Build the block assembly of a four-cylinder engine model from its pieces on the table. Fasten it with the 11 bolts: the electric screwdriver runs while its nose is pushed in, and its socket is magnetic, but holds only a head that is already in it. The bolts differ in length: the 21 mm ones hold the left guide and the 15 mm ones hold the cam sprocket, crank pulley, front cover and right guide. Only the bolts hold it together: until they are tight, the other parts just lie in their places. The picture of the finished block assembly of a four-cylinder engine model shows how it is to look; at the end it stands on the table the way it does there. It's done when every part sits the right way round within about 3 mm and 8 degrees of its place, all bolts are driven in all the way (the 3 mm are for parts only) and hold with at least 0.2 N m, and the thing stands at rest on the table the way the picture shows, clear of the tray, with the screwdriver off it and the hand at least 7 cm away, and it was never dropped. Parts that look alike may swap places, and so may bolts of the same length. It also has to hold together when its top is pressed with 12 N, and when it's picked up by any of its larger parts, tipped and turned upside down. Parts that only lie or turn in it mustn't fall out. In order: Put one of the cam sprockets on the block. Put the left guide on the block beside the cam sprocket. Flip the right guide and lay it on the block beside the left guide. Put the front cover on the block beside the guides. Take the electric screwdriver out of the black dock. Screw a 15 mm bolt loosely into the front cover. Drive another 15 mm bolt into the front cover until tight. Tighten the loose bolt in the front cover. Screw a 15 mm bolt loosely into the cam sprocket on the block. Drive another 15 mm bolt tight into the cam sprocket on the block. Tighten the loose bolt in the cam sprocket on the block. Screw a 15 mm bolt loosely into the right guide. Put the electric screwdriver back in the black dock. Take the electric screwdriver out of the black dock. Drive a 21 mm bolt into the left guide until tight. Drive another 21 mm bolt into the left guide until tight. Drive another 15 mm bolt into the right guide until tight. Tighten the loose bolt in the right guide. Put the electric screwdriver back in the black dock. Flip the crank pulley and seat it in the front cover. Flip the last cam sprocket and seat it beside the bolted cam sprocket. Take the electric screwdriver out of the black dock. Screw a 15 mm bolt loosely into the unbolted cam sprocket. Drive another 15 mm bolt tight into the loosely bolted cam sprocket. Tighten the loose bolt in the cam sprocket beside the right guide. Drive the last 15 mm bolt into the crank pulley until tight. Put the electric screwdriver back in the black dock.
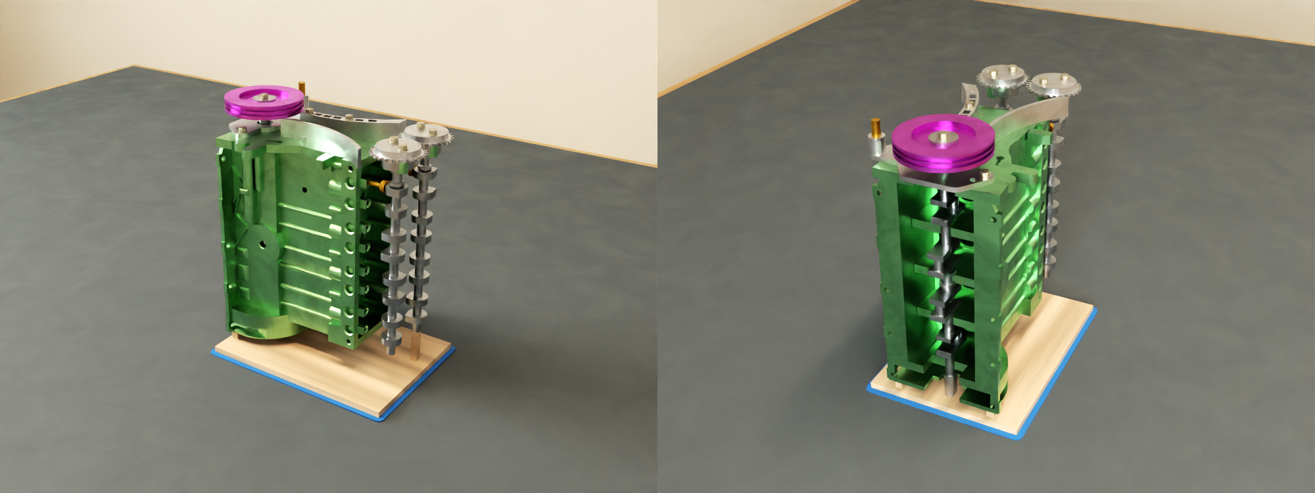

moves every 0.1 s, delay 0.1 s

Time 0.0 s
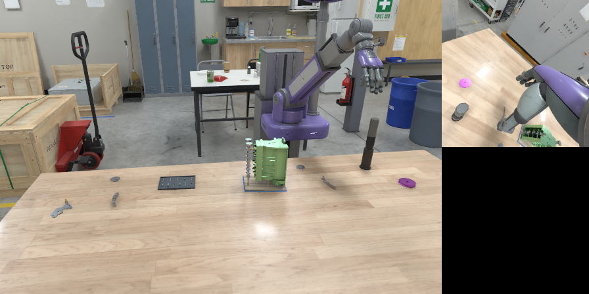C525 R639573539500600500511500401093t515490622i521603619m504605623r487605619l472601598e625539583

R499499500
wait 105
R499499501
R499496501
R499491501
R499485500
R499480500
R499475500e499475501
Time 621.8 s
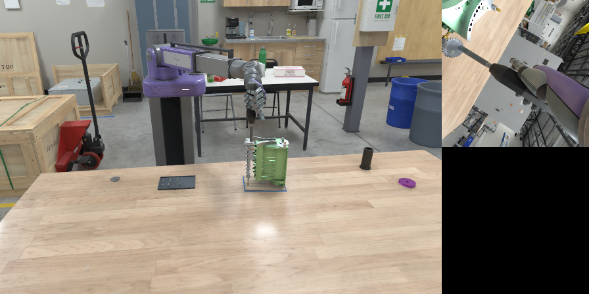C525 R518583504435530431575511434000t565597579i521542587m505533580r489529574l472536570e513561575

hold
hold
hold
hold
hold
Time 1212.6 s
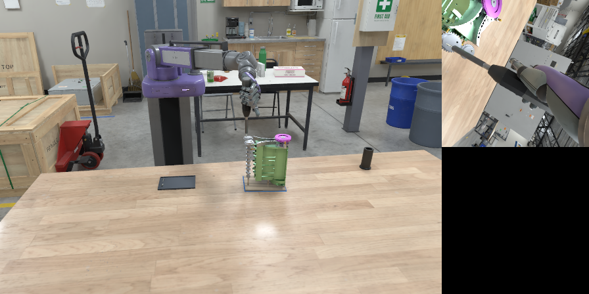C525 R514581510437543435575515436000t565596579i521545589m505538584r489534579l472541574e508553578

hold
hold
hold
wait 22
R499498501
R498497501
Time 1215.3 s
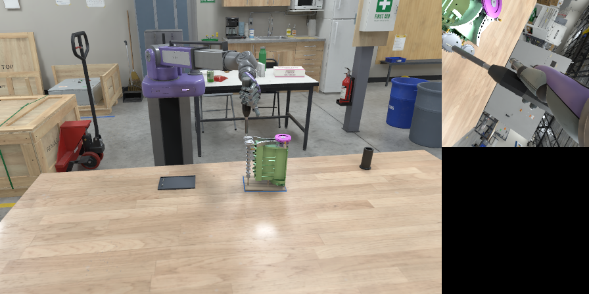C525 R514581510437543435575515436000t565596579i521545589m505538584r489534579l472541574e508553578

hold
hold
R499498501
R499499500
hold
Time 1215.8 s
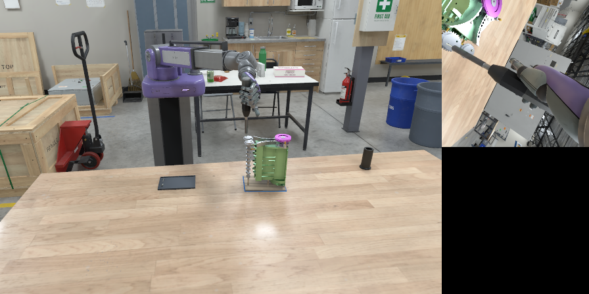C525 R514581510437542435575515436000t565596579i521545589m505538584r489534579l472541574e508553578

hold
R499499500
hold
R498499500
R498498500
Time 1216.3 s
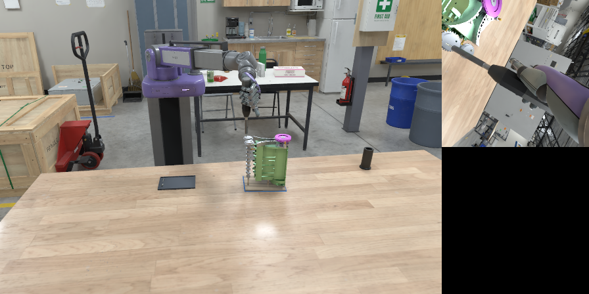C525 R514581509437543435576515436000t565596579i521545589m505538584r489534579l472541574e508553577

hold
R499499500
R499499500
hold
hold
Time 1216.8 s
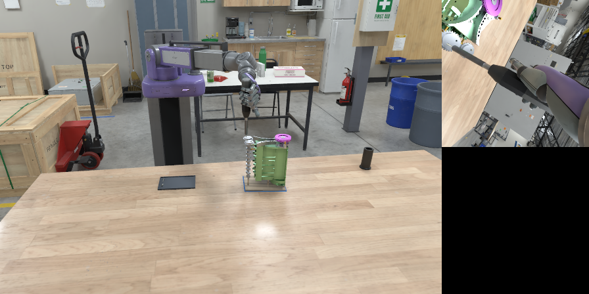C525 R514581509437543435575515436000t565596579i521545589m505538584r489534579l472541574e508554577

R499498502
R499499503
hold
hold
hold
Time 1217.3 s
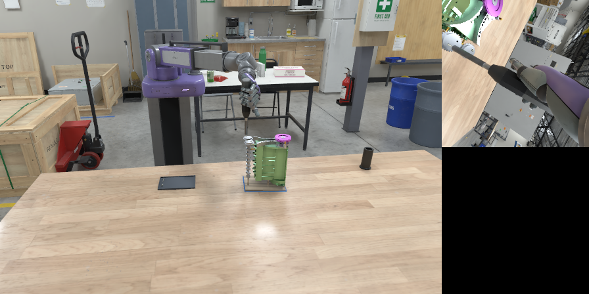C525 R514582509437542435575515436000t565596579i521545589m505538584r489534579l472541574e508554577

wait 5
R499498502
R499498504499500499500
R500497506497500499500
R501496507496500500500
R500496507495500500500
R500496507495500500500
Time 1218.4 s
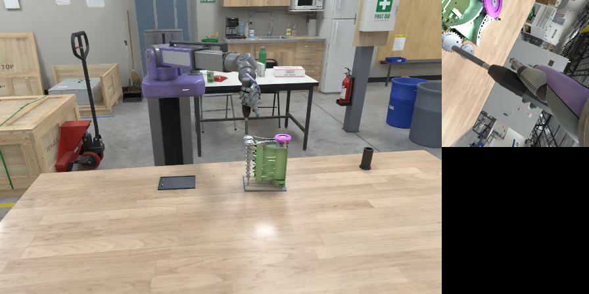C525 R514581511437540433576512436000t565596579i521545589m505538584r489534579l472541574e508556581

R500497507495500500500
R500497507496500501500
R499498508496500501500
R500497508496500500500
R500498507496500500500
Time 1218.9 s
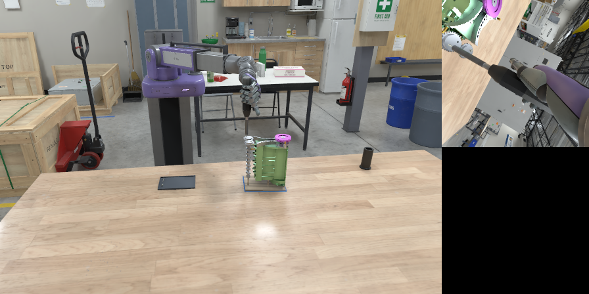C525 R515580514436533430575508435000t565596579i521545589m505538584r489534579l472541574e508559585

R500498505497500500500
R499499504498500500500
R499499503
R499500502
hold
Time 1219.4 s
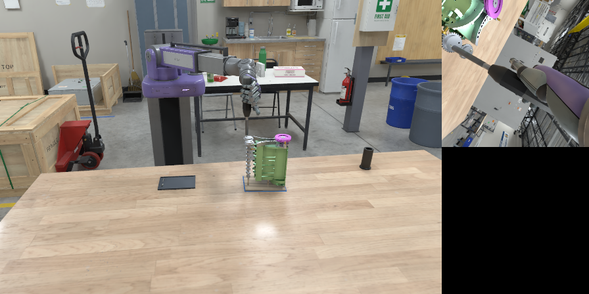C525 R515580516436530429575505435000t565596579i521545589m505538584r489534579l472541574e508561587

R499498501
hold
hold
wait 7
R498498500
R498498499500500500500
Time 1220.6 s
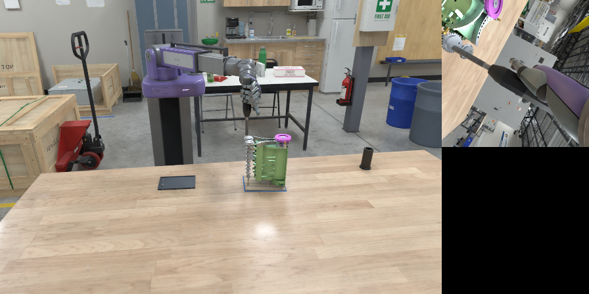C525 R515581516436530429575505435000t565596579i521545589m505538584r489534579l472541574e508560587

hold
R499499500
R499499501
R499499502
hold
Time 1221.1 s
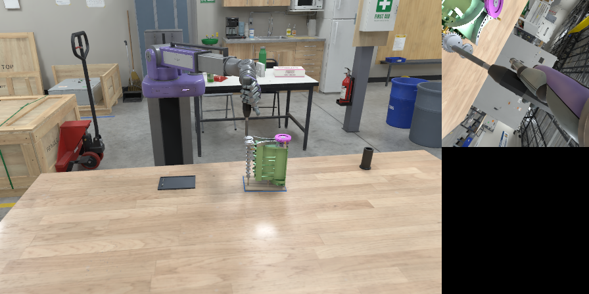C525 R515581515436530429575505435000t565596579i521545589m505538584r489534579l472541574e508561587

R499499502
hold
R498499502
R497498501
R497498500
R498499499
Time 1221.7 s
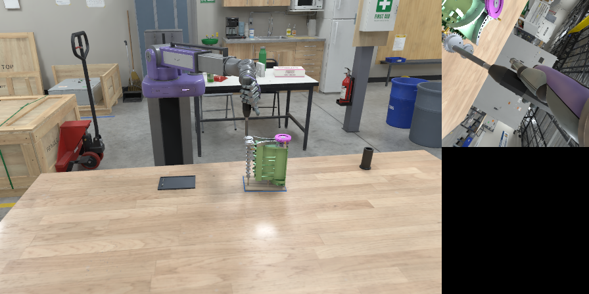C525 R515581516436530429575505435000t565596579i521545589m505538584r489534579l472541574e508561587

R499499499
R500498499
R500498500
R500498501
R500498502
